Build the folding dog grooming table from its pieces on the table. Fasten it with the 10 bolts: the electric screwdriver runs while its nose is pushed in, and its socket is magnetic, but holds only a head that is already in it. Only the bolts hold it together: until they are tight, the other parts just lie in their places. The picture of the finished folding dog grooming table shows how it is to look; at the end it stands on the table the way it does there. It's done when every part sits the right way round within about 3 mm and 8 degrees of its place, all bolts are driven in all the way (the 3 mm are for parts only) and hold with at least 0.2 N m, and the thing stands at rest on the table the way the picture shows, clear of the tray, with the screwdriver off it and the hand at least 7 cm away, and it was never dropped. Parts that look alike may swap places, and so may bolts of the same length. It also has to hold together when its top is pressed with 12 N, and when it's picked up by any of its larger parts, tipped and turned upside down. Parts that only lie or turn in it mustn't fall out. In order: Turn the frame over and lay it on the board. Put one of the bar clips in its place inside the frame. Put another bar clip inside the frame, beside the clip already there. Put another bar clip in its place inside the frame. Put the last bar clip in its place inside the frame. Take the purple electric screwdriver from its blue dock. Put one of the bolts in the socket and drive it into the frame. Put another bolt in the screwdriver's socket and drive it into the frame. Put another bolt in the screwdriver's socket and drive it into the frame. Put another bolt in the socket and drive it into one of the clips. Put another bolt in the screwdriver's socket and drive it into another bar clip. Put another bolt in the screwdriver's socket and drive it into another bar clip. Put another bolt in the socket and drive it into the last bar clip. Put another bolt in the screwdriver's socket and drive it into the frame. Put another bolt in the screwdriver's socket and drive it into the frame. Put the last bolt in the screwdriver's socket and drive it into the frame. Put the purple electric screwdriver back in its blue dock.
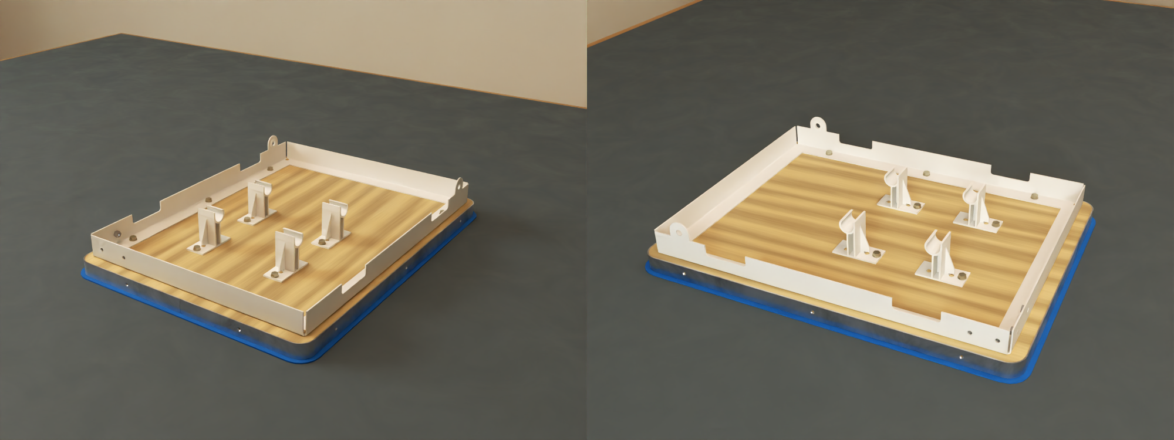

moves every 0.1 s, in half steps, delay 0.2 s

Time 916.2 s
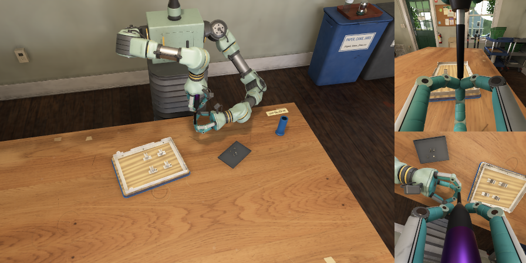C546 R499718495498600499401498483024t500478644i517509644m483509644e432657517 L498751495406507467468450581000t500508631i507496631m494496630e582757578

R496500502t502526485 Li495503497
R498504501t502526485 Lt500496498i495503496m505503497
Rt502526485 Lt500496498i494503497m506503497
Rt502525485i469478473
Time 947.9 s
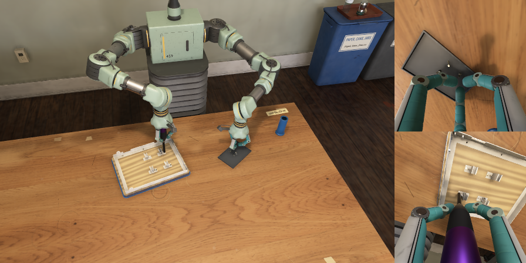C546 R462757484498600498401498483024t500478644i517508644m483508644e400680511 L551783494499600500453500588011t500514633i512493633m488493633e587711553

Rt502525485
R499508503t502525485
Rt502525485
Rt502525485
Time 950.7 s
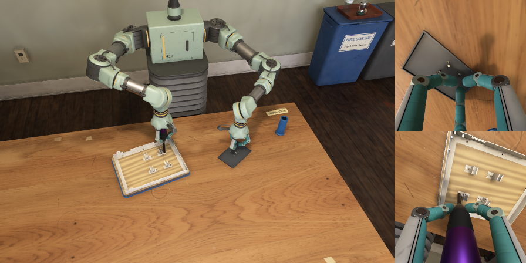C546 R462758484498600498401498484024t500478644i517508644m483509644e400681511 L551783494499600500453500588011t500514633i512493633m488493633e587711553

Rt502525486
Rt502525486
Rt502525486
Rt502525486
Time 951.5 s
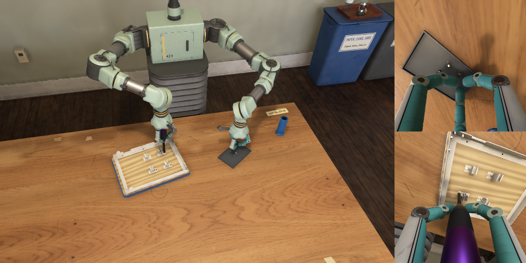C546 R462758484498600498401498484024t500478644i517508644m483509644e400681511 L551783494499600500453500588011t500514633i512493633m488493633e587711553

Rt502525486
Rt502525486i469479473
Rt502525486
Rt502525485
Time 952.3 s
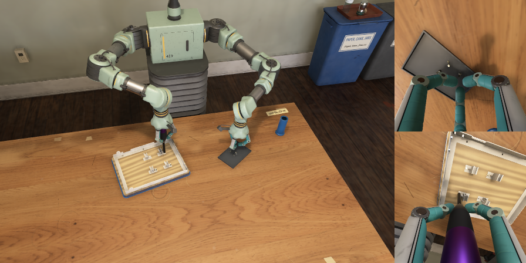C546 R462758484498600498401498483024t500478644i517509644m483509644e400681511 L551783494499600500453500588011t500514633i512493633m488493633e587711553

Rt502525486i469479473
Rt502525485
Rt502525485
Rt502525485i469478472
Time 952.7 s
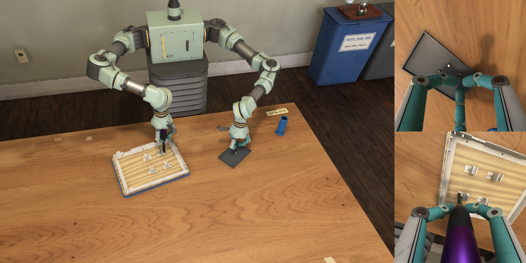C546 R462758484498600498401498484024t500478644i517509644m483509644e400681511 L551783494499600500453500588011t500514633i512493633m488493633e587711553

Rt502525485
Rt502525486i469478473
Rt502525486
Rt502525486
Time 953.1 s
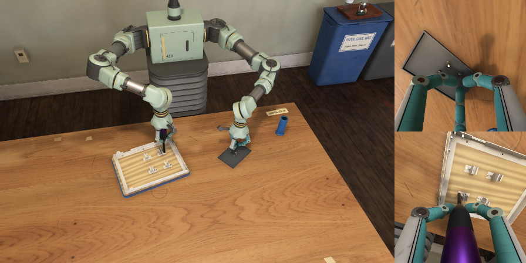C546 R462758484498600498401498484024t500478644i517509644m483509644e400681511 L551783494499600500453500588011t500514633i512493633m488493633e587711553

Rt502525485
Rt502525485
Rt502525485
Rt502525485m522486484
Rt502525485
Rt502525485
Rt502525485i469478472
Rt502525485
Rt502525485
Rt502525485
Rt502525485
Rt502525485
Rt502525485
Rt502525485
R498504501t502525485
R498498501t502525485 L501500502
R498488501t502525485 L501502502
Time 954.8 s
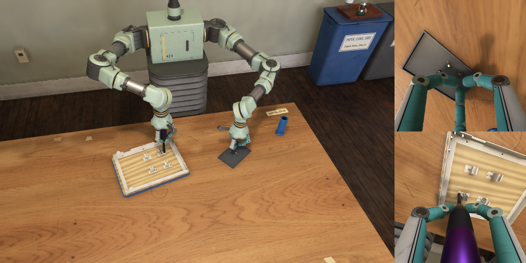C546 R462758484498600498401498484024t500478644i517508644m483509644e400681511 L551783494499600500453500588011t500514633i512493633m488493633e587711553

R498476501t502525485 L501504502
R497462503t502525485 L501506502
R497446503t502525485 L501506502
R499444507t502525485i469479473 L501506502499500498500
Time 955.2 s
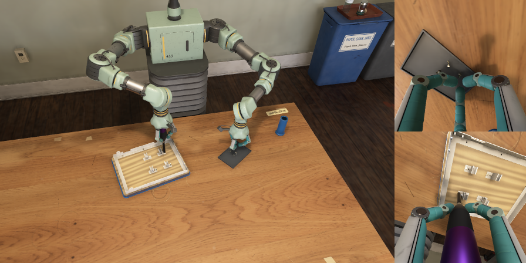C546 R462757484498600499401497483024t500478644i517508644m483508644e400680511 L551784494499600500453500588011t500514633i512493633m488493633e588711554

R499454507t502525486 L501508502
R500472504t502525485 L501510502
Rt502525485i469479472 L501510502
Rt502525485 L501510502
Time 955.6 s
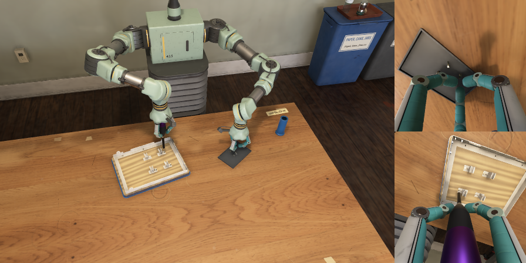C546 R462748485498600498401498483024t500478644i517508644m483508644e399675512 L551785494500600500453500588011t500514633i512493633m488493633e587712553

Rt502525485m523487484 L500512500
Rt502525486i469479473 L501512502
Rt502525486 L501512502
Rt502525485 L501508502
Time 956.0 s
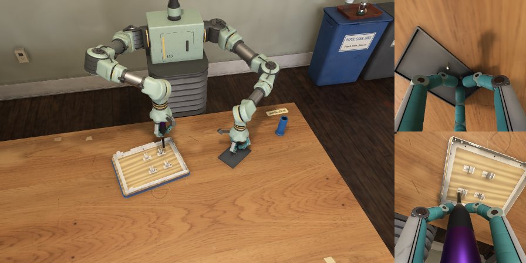C546 R462748484498600498401498483024t500478644i517508644m483508644e399674512 L551788494500600500453500588011t500514633i512493633m488493633e587714553

Rt502525486 L499506503
Rt502525486
Rt502525486 Lt500498500i498501500m502501500
Rt502525486 Lt500499499i498501499m502501499
Rt502525486 Lt500497498i496502497m504503497
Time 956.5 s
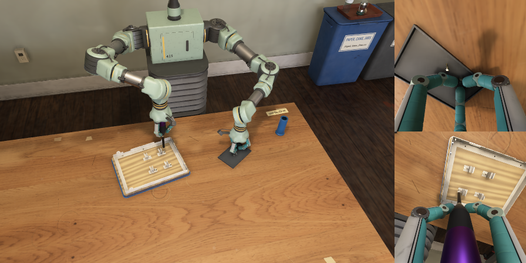C546 R462748484498600498401498483024t500478644i517508644m483509644e399674512 L552789494500600499453501588011t500513632i512493632m488493632e587715553

Rt502525485 L499502503t500495498i494504496m507504496
Rt502525485 Lt500496498
Rt502525485 Lt500497499i496502498
Rt502525486 Lt500497499i496502498
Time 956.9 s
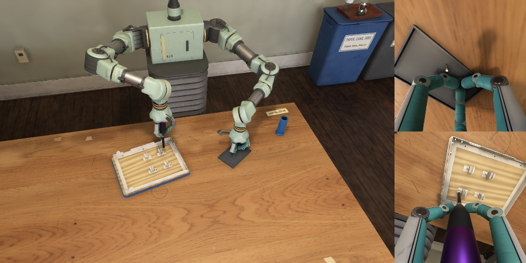C546 R462748484498600498401498483024t500478644i517508644m483509644e400674512 L551789494500600500453500588003t500510631i508495630m492496630e587715553

Rt502525486 Lt500499501i498501500m500500501
Rt502525486 Lm501500500
Rt502525485 Lt500499500
Rt502525485 Lt500498500
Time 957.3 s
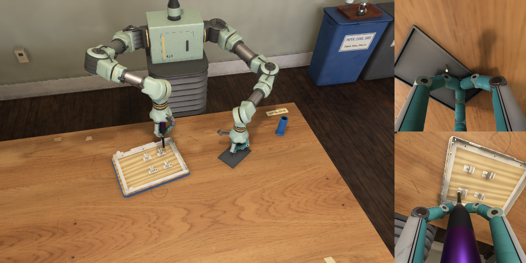C546 R462748484498600498401498483024t500478644i517508644m483509644e400674512 L551790494500600500453500588000t500509630i507496630m493496630e586715553

Rt502525485 L501496502
Rt502525486 L500490504m502501499
Rt502525486 L502476504t500498499i497502498
Rt502525486 L500458504
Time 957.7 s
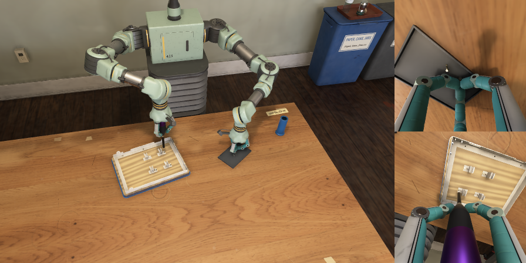C546 R462748484498600498401498483024t500478644i517508644m483509644e400674512 L551789494500600500453500588000t500508631i507496631m493496630e586715553

Rt502525485 L501448502i497502498
Rt502525485 L499452503
Rt502525485 L499468503
Rt502525486 L498482501
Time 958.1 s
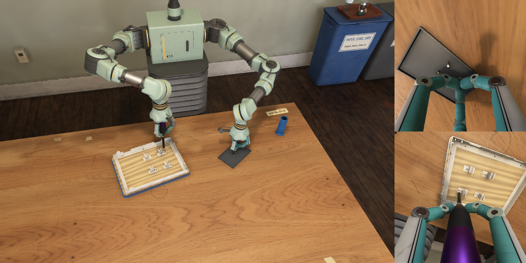C546 R462748484498600498401498483024t500478644i517508644m483509644e399674512 L552784494500600499453501588000t500508631i507496631m493496630e588711554

Rt502525486
Rt502525486
Rt502525485
Rt502525485
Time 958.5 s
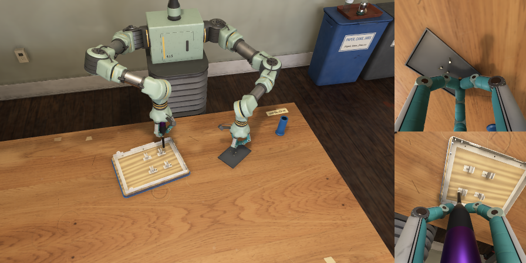C546 R462748484498600498401498483024t500478644i517508644m483509644e399674512 L552780494500600500453500588000t500508631i507496631m493496630e588709554

Rt502525485
Rt502525486
Rt502525486
Rt502525485
Rt502525485
Rt502525485
Rt502525485
Rt502525486
Rt502525486
Rt502525485
Rt502525485
Rt502525485
Rt502525485
Rt502525485
Rt502525485
Rt502525485
Rt502525485
Rt502525485
Rt502525485
Rt502525485
Rt502525485
Rt502525485
Rt502525485
Rt502525485
Rt502525485
Rt502525485
Rt502525485
Rt502525485
R499492503t502525485 L499494503
R499484503t502525485 L501490502e497506497
R499470503t502525485 L501480502
R499448503t502525485 L501468502
R500426504t502525485 L498456501499500503500
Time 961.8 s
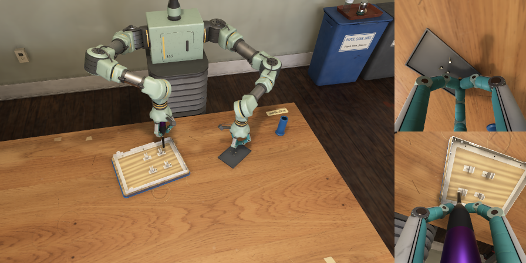C546 R462747484498600498401498483024t500478644i517508644m483509644e399674512 L552780494500600500453500588000t500508631i507496631m493496630e588709553

R508406508500502500500t502525485 L493444503498498505500
R521396513500504500500t502525485 L485438506497496512500
R546396519500506500500t502525485m522486484 L473430508493494523500
R570406526500510500500t502525485 L458432510489492535500
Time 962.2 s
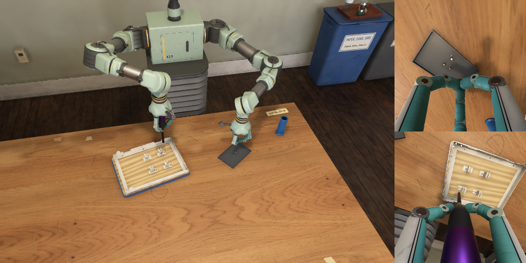C546 R462737485498600498401498484024t500478644i517508644m483509644e399668514 L551774494499600499453500588000t500508631i507496631m493496630e589706554

R591420532498512501500t502525485i469479472 L440444509487488549500
R599432535498516501500t502525485 L430460509485486559500
R604442537500516500500t502525485 L423474508485484566500
R602452538500516500500t502525485 L420478507486484567500
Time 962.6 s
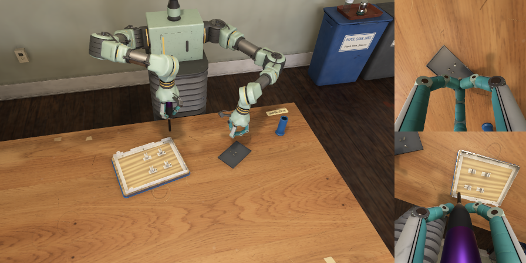C546 R473721488498600498401498489024t500478644i517508644m483508644e409659517 L544763494481598493449496586000t500508631i507496631m493496630e593705558

R599462537500514500500t502525485 L420482507487484569500
R584476533499512498500t502525485 L421482509487486569500
R555498522499508498500t502525485 L421482509489488570500
R526514508t502525485 L418482508489490570500e479606537
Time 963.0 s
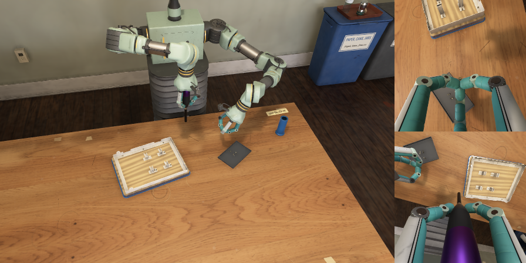C546 R491712495497600498400497498024t500478644i517508644m483508644e425653519 L530758495446582481445483582000t500508631i507496631m493496630e597718566

R504518500t502525485 L417484506491490569500
R498514501t502525485 L419486505492492567500
Rt502525485 L428486505492494562500
R499502503t502525485 L437488506494496557500
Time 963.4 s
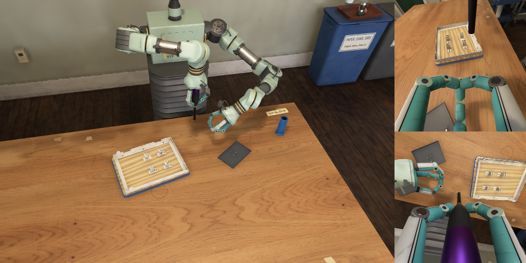C546 R498714497497600498400497502024t500478644i517508644m483508644e432654519 L516755495419552472451466580000t500508631i507496631m493496630e595735573

Rt502525485 L445490504495496548500
Rt502525485 L453492503495496539500
R497496503t502525485 L461492502497498528500
Rt502525485 L473494503497498519500
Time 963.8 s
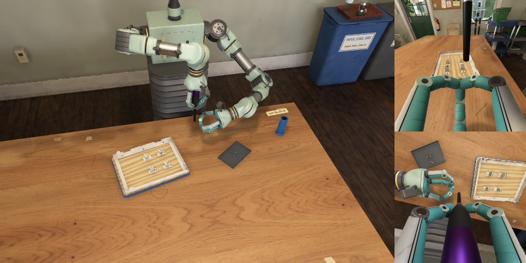C546 R499715497498600498400498502024t500478644i517508644m483508644e432655518 L504752496408521468462454580000t500508631i507496631m493496630e587751578

Rt502525485 L484494503499500512500
Rt502525485
Rt502525485
Rt502525485
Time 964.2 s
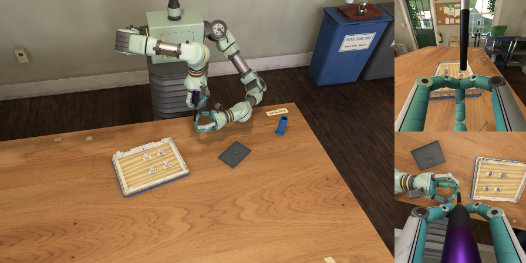C546 R498715497498600498400498502024t500478644i517508644m483508644e432655518 L499751496406507467468450580000t500508631i507496631m493496630e582758579

Rt502525485
Rt502525485
Rt502525485
Rt502525485
Rt502525485i469478472
Rt502525485
Rt502525485
Rt502525485
Rt502525485
Rt502525485
Rt502525485
Rt502525485
Rt502525485
Rt502525485
Rt502525485
Rt502525485m523487484
Rt502525485
Rt502525486
Rt502525486i469479473
Rt502525486
Rt502525485
Rt502525485i469478472
Rt502525485
Rt502525486
Rt502525486i469479473
Rt502525486
Rt502525485
Rt502525485i469478472
Rt502525485
Rt502525486
Rt502525486i469479473
Rt502525486
Rt502525485
Rt502525485i469478472
Rt502525485
Rt502525486
Rt502525486i469479473
Rt502525486
Rt502525485
Rt502525485i469478472
Rt502525485
Rt502525486
Rt502525486i469479473
Rt502525486
Rt502525485
Rt502525485i469478472
Rt502525485
Rt502525486
Rt502525486i469479473
Rt502525486
Rt502525485
Rt502525485i469478472
Rt502525485
Rt502525486
Rt502525486i469479473
Rt502525486
Rt502525485
Rt502525485i469478472
Rt502525485
Rt502525486
Rt502525486i469479473
Rt502525486
Rt502525485
Rt502525485i469478472
Rt502525485
Rt502525486m522487485
Rt502525486i469479473
Rt502525486
Rt502525485i469478472
Rt502525485
Rt502525485
Rt502525486
Rt502525486
Rt502525486i469479473
Rt502525486
Rt502525485i469479472
Rt502525485
Rt502525485
Rt502525486
Rt502525486
Rt502525486
Rt502525485
Rt502525485
Rt502525485
Rt502525486
Rt502525486
Rt502525486
Rt502525485
Rt502525485
Rt502525486
Rt502525486
Rt502525486
Rt502525485
Rt502525485
Rt502525486
Rt502525486
Rt502525486
Rt502525485
Rt502525485
Rt502525486
Rt502525486
Rt502525486
Rt502525485
Rt502525485
Rt502525486
Rt502525486
Rt502525486
Rt502525485
Rt502525485
Rt502525486
Rt502525486
Rt502525486
Rt502525485
Rt502525485
Rt502525486
Rt502525486
Rt502525486
Rt502525485
Rt502525485
Rt502525486
Rt502525486
Rt502525486
R498498501500506500500t502525486
R500502500500518500500t502525485
R501504497500530500500t502525485
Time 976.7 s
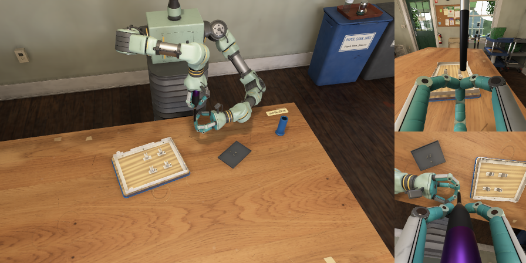C546 R499715497498600498400498502024t500478644i517508644m483508644e432655518 L499751496406506467468450581000t500508631i507496631m493496630e581759579

R503506497500536500500t502525486
R503504497500530500500t502525486
Rt502525486
Rt502525485i469478472
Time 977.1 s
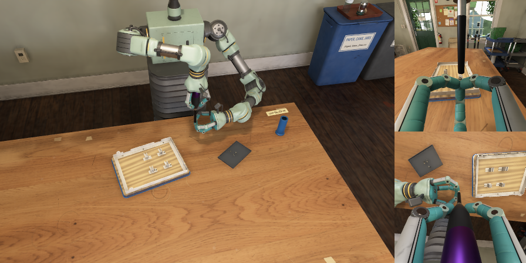C546 R499717496497600499402497518024t500478644i517508644m483508644e433656518 L499751496406506467468450581000t500508631i507496631m493496630e581759579

Rt502525485
Rt502525486
Rt502525486
Rt502525486
Rt502525486
Rt502525486
Rt502525486
Rt502525486
Rt502525486
Rt502525486
Rt502525486
Rt502525486
Rt502525486
Rt502525486
Rt502525486
Rt502525486
R497496503t502525486
R497498503t502525486
R497506503t502525486
R496512502t502525486
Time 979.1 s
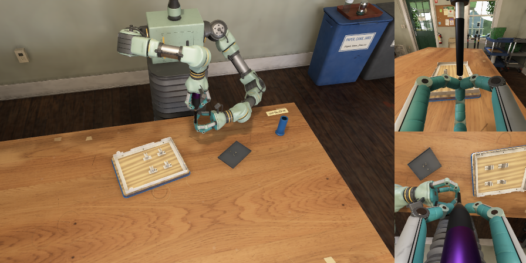C546 R500717496497600499403497523024t500478645i517508644m483508644e434657518 L499751496406506467468450581000t500508631i507496631m493496630e581759579

Rt502525486
Rt502525486
Rt502525486
R497496503t502525486m523487485
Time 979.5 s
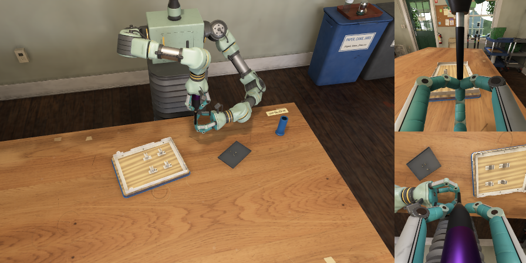C546 R500719496497600499403497523024t500478645i517508644m483508644e434658517 L499751496406506467468450581000t500508631i507496631m493496630e581759579

Rt502525486
Rt502525486
Rt502525486i469479473
Rt502525486
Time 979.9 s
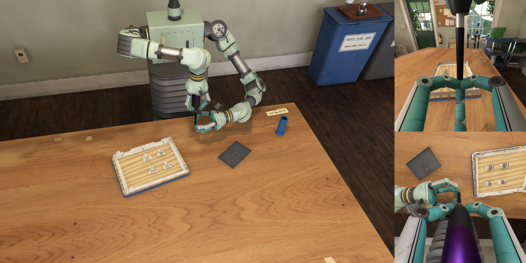C546 R500719496497600499403497523024t500478645i517508644m483508644e433658517 L499751496406506467468450581000t500508631i507496631m493496630e581759579

Rt502525485i469478472
Rt502525486
Rt502525485
Rt502525486
Rt502525486
Rt502525486
Rt502525486
Rt502525486
Rt502525486
Rt502525486
Rt502525486
R497498503t502525486
Rt502525486
Rt502525486i469479473
R496492502t502525486
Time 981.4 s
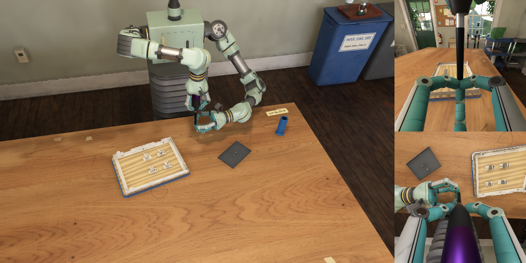C546 R500720496497600499403497523024t500478645i517508644m483508644e433658517 L499751496406506467468450581000t500508631i507496631m493496630e581759579

R496488502t502525485i469478472
R496482502t502525485
R497478503t502525485
R498476505t502525485
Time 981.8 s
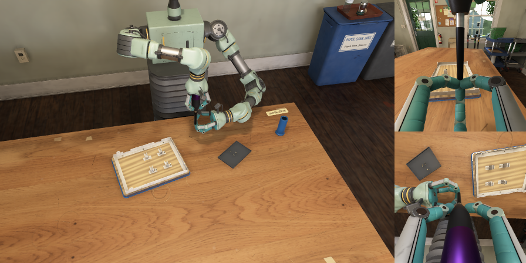C546 R499719496497600499403497523024t500478644i517508644m483508644e433658517 L499751496406506467468450581000t500508631i507496631m493496630e581759579

R499478507t502525486i469479473 L499498503t500498499i497502498m503502499
R497480508t502525486 Lt500497498i496503497m504502498
R496500502t502525485 Lt500496498i495503497m505503497
Rt502525485i469478472 L496496502i495504496
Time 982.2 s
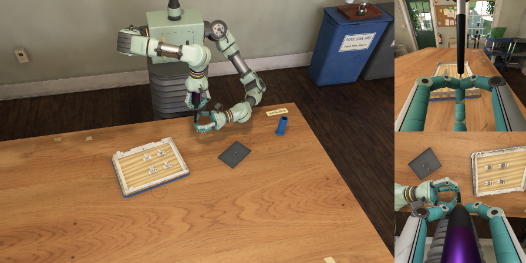C546 R499716496497600499403497523024t500478644i517508644m483508644e434656518 L499751496406506467468450581000t500508631i507496631m493496631e581759579

Rt502525485 Lt500496498i495503496m505503497
Rt502525486 Li495503496
Rt502525486i469479473
R497494503t502525486 Li494503496
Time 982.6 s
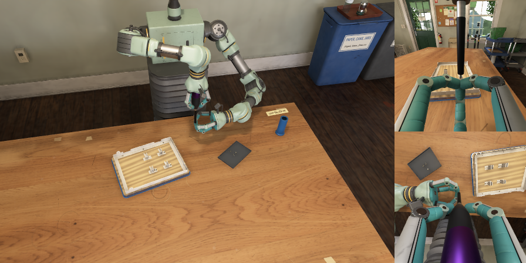C546 R499717496497600499403497523024t500478644i517508644m483508644e434657518 L499751495406506467468450581000t500507631i506497631m494497631e581759579

Rt502525485
Rt502525485i469478472
Rt502525485
Rt502525486 Lt500496498m506503497
Rt502525486i469479473
Rt502525486
Rt502525485
Rt502525485i469478472
Rt502525485
Rt502525486
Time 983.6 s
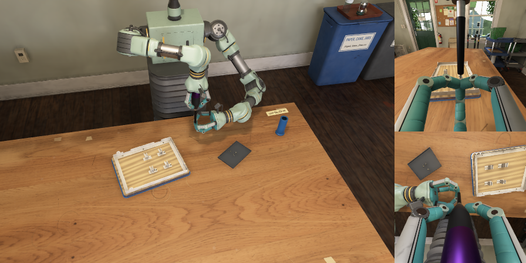C546 R499717496497600499403497523024t500478644i517508644m483508644e433656518 L499751496406506467468450581000t500507632i506497631m494497631e581759579

Rt502525486i469479473
Rt502525486
Rt502525485 Lt500496497
Rt502525485i469478472
Rt502525485
Rt502525486
Rt502525486i469479473
Rt502525486
Rt502525485
Rt502525485i469478472
Rt502525485
Rt502525486
Rt502525486i469479473
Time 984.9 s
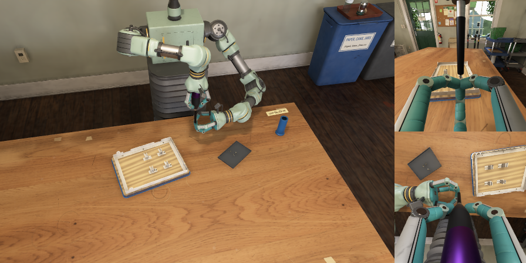C546 R499717496497600499403497523024t500478644i517508644m483508644e433656518 L499751496406506467468450581000t500507632i506497631m494497631e581759579

Rt502525486
Rt502525485
Rt502525485i469478472
Rt502525485
Rt502525486
Rt502525486i469479473
Rt502525486
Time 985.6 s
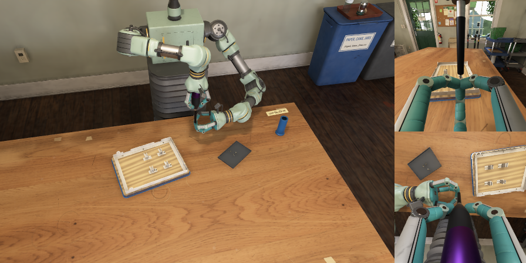C546 R499717496497600499403497523024t500478644i517508644m483508644e433656518 L499751496406506467468450581000t500507632i506497631m494497631e581759579

Rt502525485
Rt502525485i469478472
Rt502525485
Rt502525486
Rt502525486i469479473
Rt502525486
Rt502525485
Rt502525485i469478472
Rt502525485
Rt502525486
Rt502525486i469479473
Rt502525486
Rt502525485
Rt502525485i469478472
Rt502525485
Rt502525485
